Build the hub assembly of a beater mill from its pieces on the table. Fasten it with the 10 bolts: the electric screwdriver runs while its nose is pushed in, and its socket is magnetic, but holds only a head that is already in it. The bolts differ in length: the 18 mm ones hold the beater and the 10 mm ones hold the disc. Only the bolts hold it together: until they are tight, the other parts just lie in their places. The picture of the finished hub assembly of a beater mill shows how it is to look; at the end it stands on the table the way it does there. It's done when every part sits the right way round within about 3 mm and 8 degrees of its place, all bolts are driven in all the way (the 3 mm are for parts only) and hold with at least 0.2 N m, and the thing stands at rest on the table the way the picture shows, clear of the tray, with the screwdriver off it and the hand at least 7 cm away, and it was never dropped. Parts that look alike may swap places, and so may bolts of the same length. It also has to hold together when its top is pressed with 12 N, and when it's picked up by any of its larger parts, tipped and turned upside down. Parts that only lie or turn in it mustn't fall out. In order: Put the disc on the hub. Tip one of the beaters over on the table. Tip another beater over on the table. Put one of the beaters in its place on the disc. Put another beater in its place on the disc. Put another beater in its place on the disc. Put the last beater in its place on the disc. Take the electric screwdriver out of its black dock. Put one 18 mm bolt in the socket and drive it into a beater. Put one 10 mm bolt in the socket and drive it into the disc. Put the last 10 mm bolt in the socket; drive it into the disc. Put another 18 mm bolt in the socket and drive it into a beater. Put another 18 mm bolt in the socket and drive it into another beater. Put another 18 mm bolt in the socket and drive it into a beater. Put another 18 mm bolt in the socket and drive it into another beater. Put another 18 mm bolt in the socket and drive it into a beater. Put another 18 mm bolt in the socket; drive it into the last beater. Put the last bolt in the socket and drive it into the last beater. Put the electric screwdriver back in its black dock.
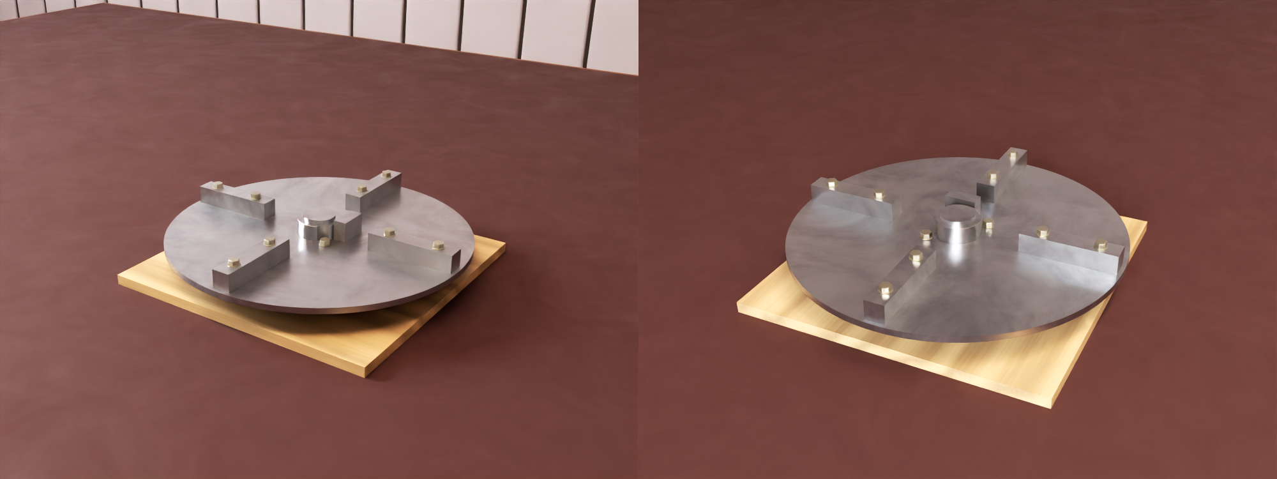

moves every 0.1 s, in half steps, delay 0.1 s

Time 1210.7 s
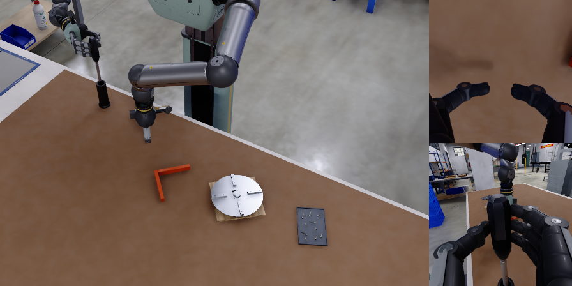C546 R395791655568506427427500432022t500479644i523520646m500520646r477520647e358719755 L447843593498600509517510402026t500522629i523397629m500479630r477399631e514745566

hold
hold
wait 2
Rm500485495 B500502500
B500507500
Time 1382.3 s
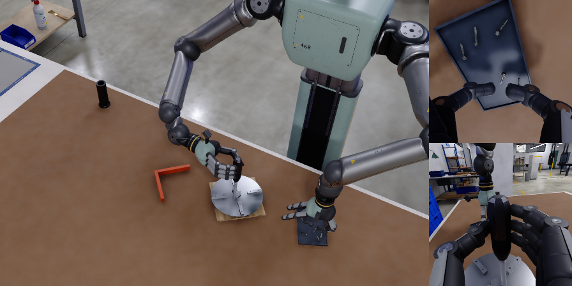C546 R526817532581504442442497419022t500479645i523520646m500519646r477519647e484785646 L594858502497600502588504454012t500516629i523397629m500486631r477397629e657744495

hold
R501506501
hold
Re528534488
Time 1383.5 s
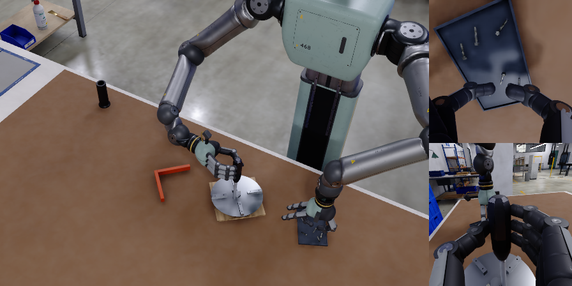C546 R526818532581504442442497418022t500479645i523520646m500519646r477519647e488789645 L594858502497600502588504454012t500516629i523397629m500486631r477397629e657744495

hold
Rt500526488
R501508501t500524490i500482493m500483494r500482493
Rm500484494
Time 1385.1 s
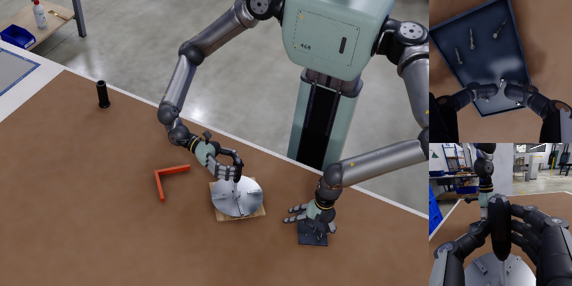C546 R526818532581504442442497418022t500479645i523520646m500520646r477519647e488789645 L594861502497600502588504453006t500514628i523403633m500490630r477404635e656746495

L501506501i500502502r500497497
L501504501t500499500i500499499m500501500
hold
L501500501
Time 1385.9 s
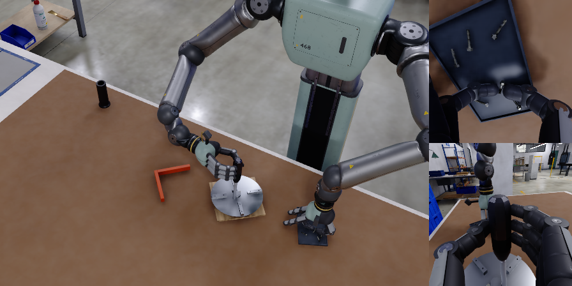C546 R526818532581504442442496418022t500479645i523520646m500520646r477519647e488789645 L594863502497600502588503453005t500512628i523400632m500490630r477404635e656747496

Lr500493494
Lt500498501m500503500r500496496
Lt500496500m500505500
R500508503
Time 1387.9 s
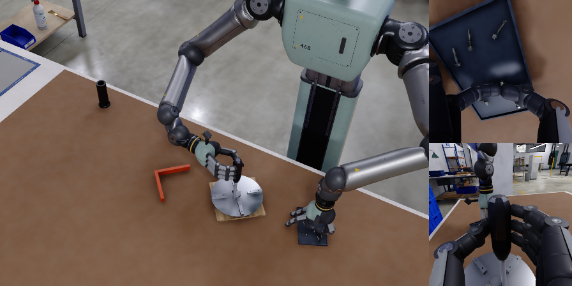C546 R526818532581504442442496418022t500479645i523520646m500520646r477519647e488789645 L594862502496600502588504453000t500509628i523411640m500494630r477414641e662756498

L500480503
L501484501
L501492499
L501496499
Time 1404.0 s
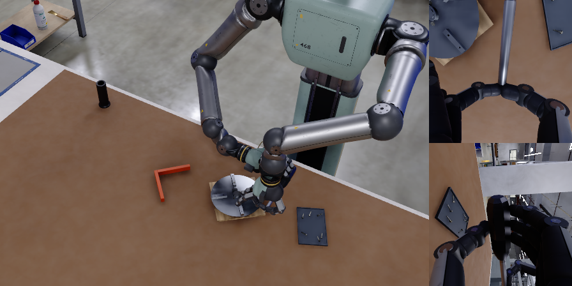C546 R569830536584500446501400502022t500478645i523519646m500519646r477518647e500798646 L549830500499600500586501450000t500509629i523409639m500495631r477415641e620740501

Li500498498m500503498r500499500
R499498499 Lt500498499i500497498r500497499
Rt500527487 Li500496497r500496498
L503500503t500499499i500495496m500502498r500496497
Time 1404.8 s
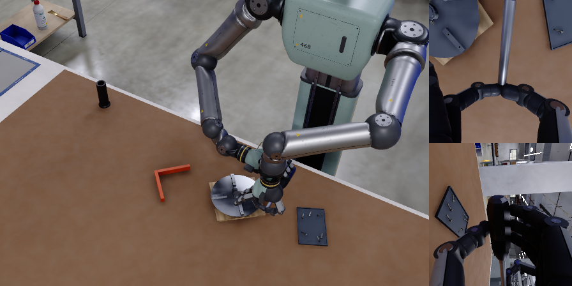C546 R569830536584500445501400502022t500478645i523519646m500519646r477518647e500798646 L549831498500600500586501450000t500509629i523407637m500494630r477409638e619741501

L491498483
L491498483i500496496r500499499
L494498486
L497498492i500495496
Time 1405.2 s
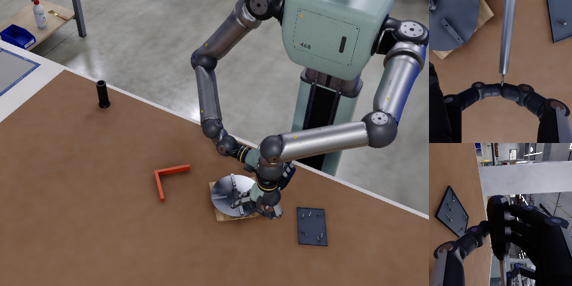C546 R569830536584500446501400502022t500478645i523519646m500519646r477518647e500798646 L547831495499600500586501450000t500509628i523407637m500496630r477407636e617740502

Lt500499500
hold
hold
hold
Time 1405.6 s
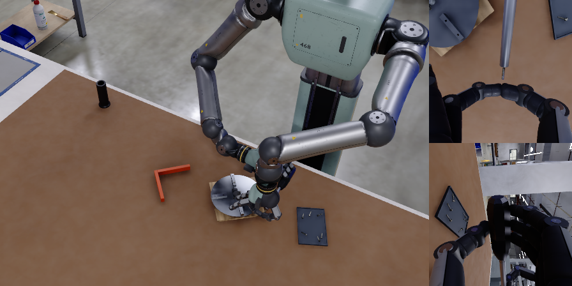C546 R569830536584500446501400502022t500478645i523519646m500519646r477518647e500798646 L546831494499600500586501450000t500508628i523405636m500496630r477406636e616740503

Le499526504
hold
hold
hold
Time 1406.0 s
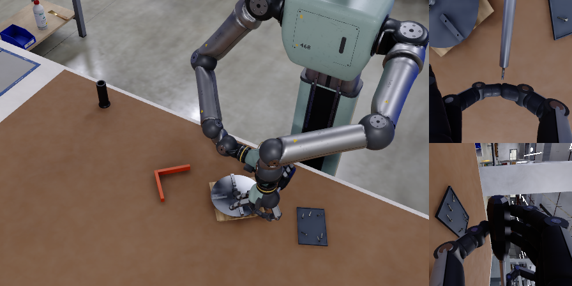C546 R569830536584500446501400501022t500478645i523519646m500519646r477518647e500798646 L546831494499600500586501450000t500508628i523405636m500496630r477406636e616743503

hold
hold
hold
hold
hold
hold
hold
hold
hold
Rm500488496
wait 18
Rt500528487
hold
hold
hold
hold
hold
hold
hold
R502494504501500499500 L504496498i500496497r500499499
R499488510507500496500 L507488493t500502500m500497500r500496497
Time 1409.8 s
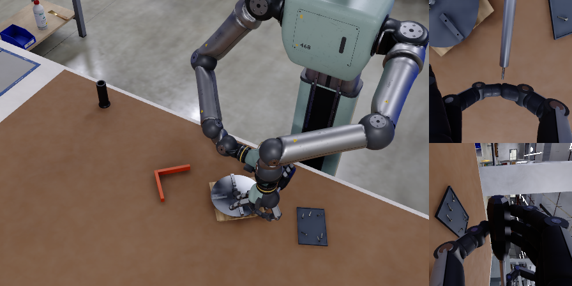C546 R569830536584500446501400501022t500478645i523519646m500519646r477518647e499798646 L546831494499600500586500450000t500508628i523405636m500496630r477406636e616743503

R492480520514502491500 L514480486t500506500i500493494m500493500r500493495e505476491
R485464530524502484500 L526472478t500507501i500496496m500491501r500492494e517458485
R478454540533502477500i500486495 L540468469i500496496e531450479
R471448545539502471500 L559472462t500504500i500496496e545450476
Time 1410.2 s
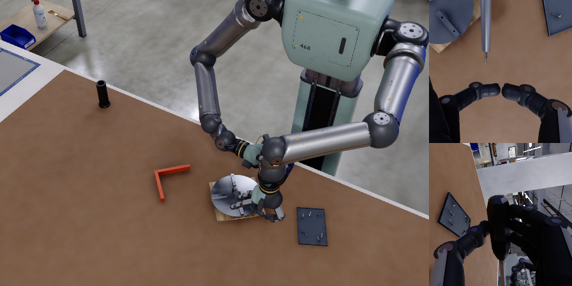C546 R567826540583501445494401490022t500478645i523519646m500519646r477518647e498796652 L549827491500600500586500450004t500512629i523401632m500491630r477399631e619738501

R466452545543502469500 L573484459t500502500i500496496m500498500e555456478
R460448536543502469500e483470541 L574494457500504500500e555456480
R457452531546502469500 L573508464500512500500e551468485
R450454527546502469500e481480534 L565512482500526500500
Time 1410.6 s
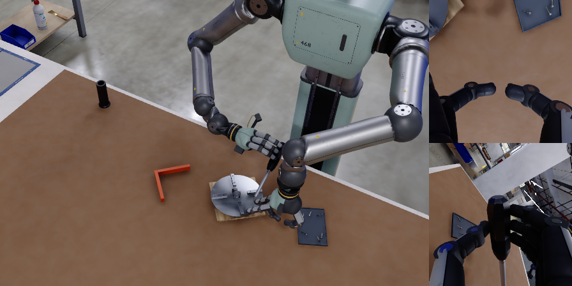C546 R558815549582501443471415456022t500478645i523519646m500519646r477518647e494788665 L565825481500600500585500448011t500515629i523402633m500486631r477397629e634727496

R444456524543502469500i500485495 L550512500501540501500e541492492
R444468524546502466500e482482524 L539524520503556500500i500496496
R440468517545502468500 L525518529501568501500i500494494e516492498
R438482513545502468500 L525528538501572501500
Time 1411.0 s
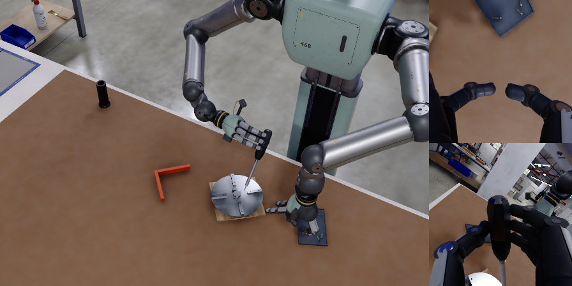C546 R547807553582502442455439434022t500479645i523519646m500519646r477518647e492783670 L573827481499600501568501426012t500515629i523402633m500486631r477397629e640726494

R438484507543502469500 L519520535501574501500
R439494503543502469500 L522524535501574501500i500496496
R442502503540502472500 L525524535501576501500
R453508502531502479500 L528524535501576499500
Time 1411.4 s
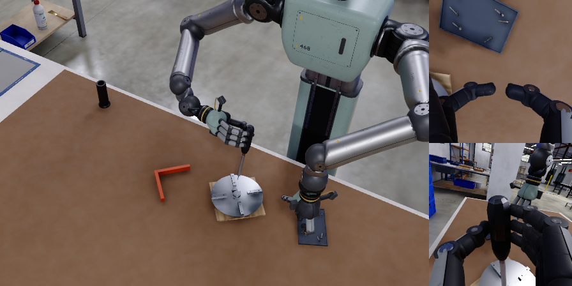C546 R531804555581503442443481420022t500479645i523519646m500519646r477518647e488780671 L579834490499600502511502401012t500516629i523401632m500486631r477397629e644725494

R472510503521500487500 L528524535501572499500
R484510502511500491500 L525526535501568501500
R496508502 L522530529501558501500i500496496
L517536519501542499500
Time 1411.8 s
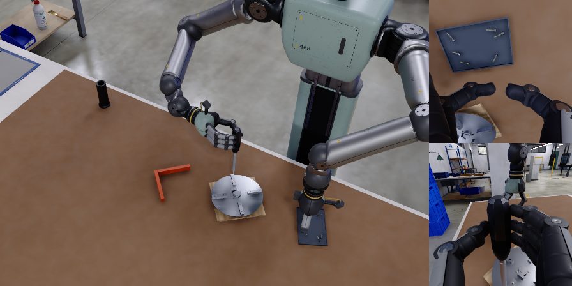C546 R525807555581504442442498418022t500479645i523519646m500519646r477518647e487780669 L583840497501600503460503408012t500516629i523402633m500486631r477397629e644726494

L510544510500526500500
L504552504500512500500
L503554500i500496496
L501548499e493544504
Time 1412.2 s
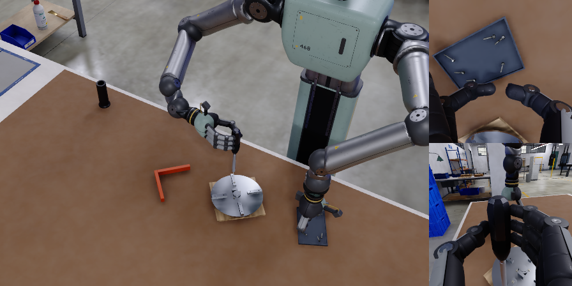C546 R525807555581504442442497418022t500479645i523519646m500519646r477518647e487780669 L585850499503600503445504417012t500516629i523402633m500486631r477397629e641732494

L500538500
R504498501 L501524501e500530503
L501514501i500494494
L503504500
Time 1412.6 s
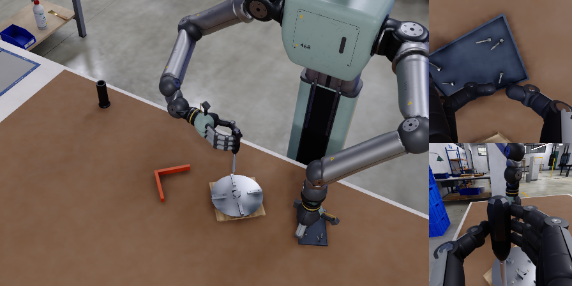C546 R525808555581504442442497418022t500479645i523519646m500519646r477518647e487780669 L585858499503600503445504416012t500516629i523402633m500486631r477397629e641739495

hold
Li500496496
hold
hold
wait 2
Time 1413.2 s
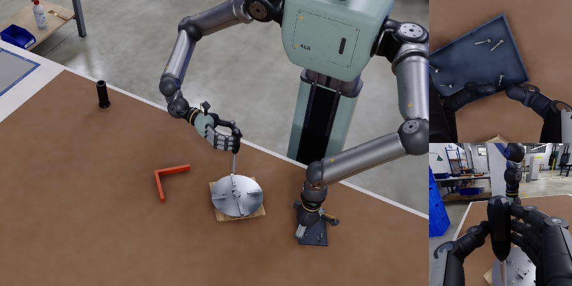C546 R525807555581504442442497418022t500479645i523519646m500519646r477518647e487780669 L585858498502600503445504416012t500516629i523402633m500486631r477397629e641739495

Li500496496
hold
hold
hold
Li500496496
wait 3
Li500496496
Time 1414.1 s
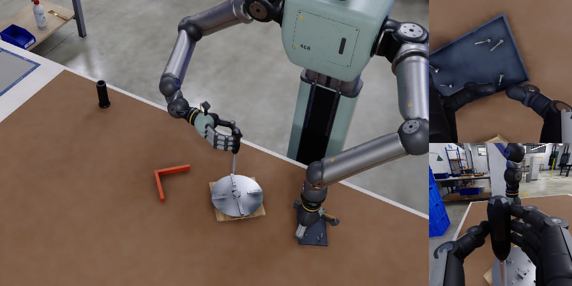C546 R525807555581504442442497418022t500479645i523519646m500519646r477518647e487780669 L585858498502600503445504416012t500516629i523402633m500486631r477397629e641739495

Li500494494
hold
hold
Li500496496
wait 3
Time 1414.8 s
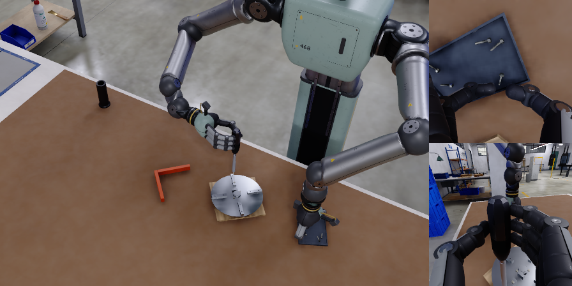C546 R525807555581504442442497418022t500479645i523519646m500519646r477518647e487780669 L585858498502600503445504416012t500516629i523402633m500486631r477397629e641739495

hold
Li500496496
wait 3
Li500496496
R501498501
R500502503
R502506504i500486495
R503508503 Li500494494
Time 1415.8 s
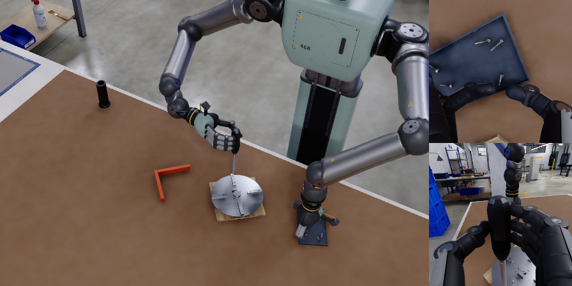C546 R525808555581504442442497418022t500479645i523519646m500519646r477518647e487780669 L585858498502600503445504416012t500516629i523402633m500486631r477397629e641739495

R501506501
R503506500 Li500496496
R504506501 Li500496496
R504506501
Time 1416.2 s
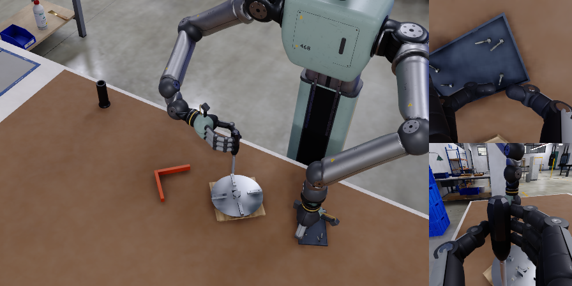C546 R525810555581503442442497418022t500479645i523519646m500519646r477518647e487780669 L585858498502600503445504416012t500516629i523401632m500486631r477397629e641739495

R501506501 Li500496496
R501506501
R501506501
R504506501
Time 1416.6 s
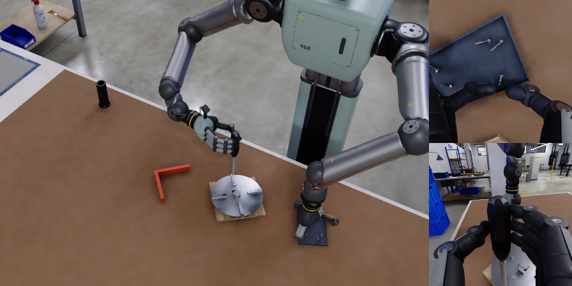C546 R525812555581504442442497419022t500479645i523519646m500519646r477518647e487781668 L585858498502600503445504416012t500516629i523402633m500486631r477397629e641739495

R504506501 Li500496496
R503506500
R501508501
hold
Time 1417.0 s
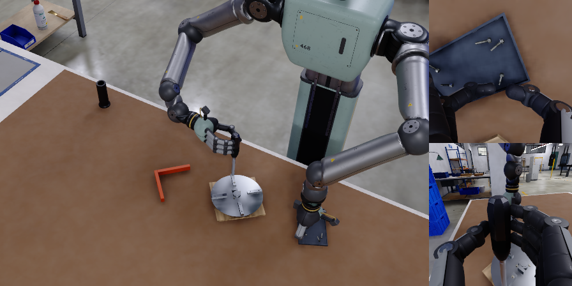C546 R525813555581503442442497418022t500479645i523519646m500519646r477518647e487781668 L585858499502600503445504416012t500516629i523402633m500486631r477397629e641739495

Li500494494
hold
R503506503
Li500496496
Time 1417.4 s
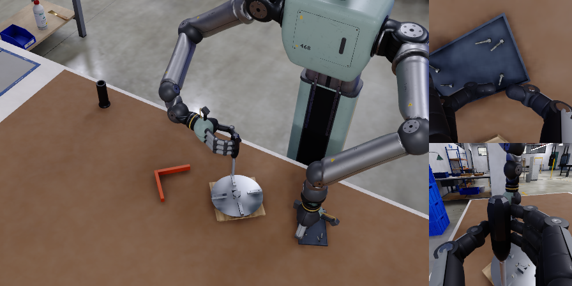C546 R525814555581503442442497418022t500479645i523519646m500519646r477518647e487781667 L585858498502600503445504416012t500516629i523401633m500486631r477397629e641739495

hold
hold
R501506501
hold
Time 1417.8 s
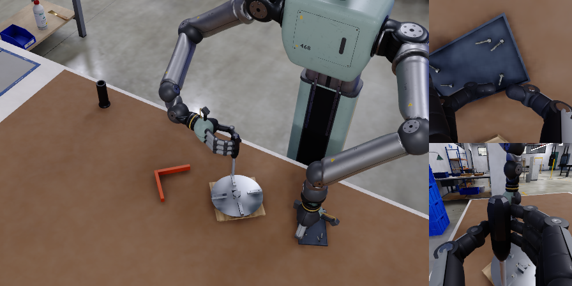C546 R525814555581503442442497418022t500479645i523519646m500519646r477518647e487781667 L585858499502600503445504416012t500516629i523401633m500486631r477397629e641739495

Li500496496
Ri500485495
R504506501
hold
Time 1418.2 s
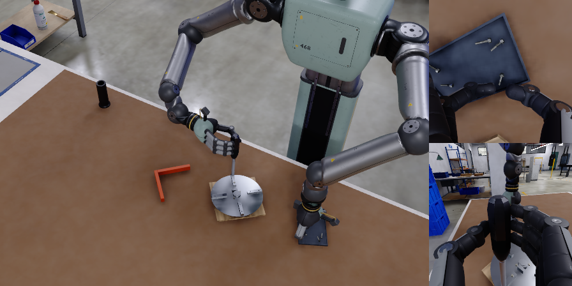C546 R525814555581503442442497418022t500479645i523520646m500519646r477518647e487781667 L585858498502600503445504416012t500516629i523402633m500486631r477397629e641739495

Li500496496
hold
hold
hold
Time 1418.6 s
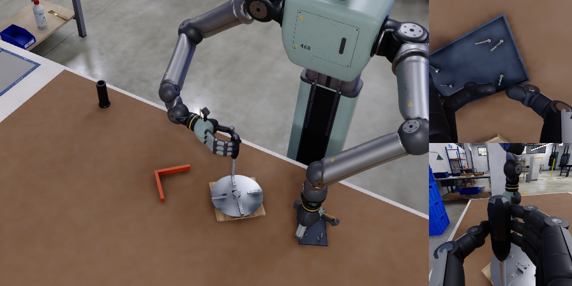C546 R525814555581503442442497418022t500479645i523520646m500519646r477518647e487781667 L585858498502600503445504416012t500516629i523402633m500486631r477397629e641739495

Li500496496
Re521522492 Li500494494
R503506503
Rm500487495
